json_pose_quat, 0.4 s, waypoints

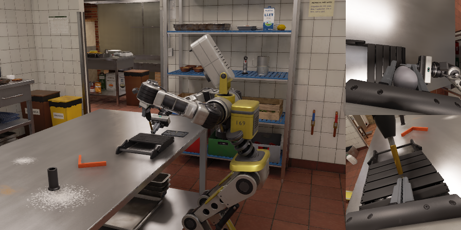R 475 -45 61, 4 88 -47, 100 -4 0, 2. L 486 20 188, 40 -42 -81, -16 -91 39, 34. Base. Camera -442 1716 653, 40 -89 -24, -91 -41 -1
{"right": {"position": [0.475, -0.045, 0.061], "rotation": [0.356, -0.619, -0.593, -0.372], "gripper": 0.002}, "left": {"position": [0.486, 0.020, 0.188], "rotation": [0.213, 0.951, -0.036, 0.220], "gripper": 0.034}, "base": [0.000, 0.000, 0.000]}

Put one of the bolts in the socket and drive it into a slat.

{"right": {"position": [0.475, -0.045, 0.062], "gripper": 0.000}, "left": {"position": [0.487, 0.015, 0.182], "rotation": [0.214, 0.951, -0.037, 0.221], "gripper": 0.024}}
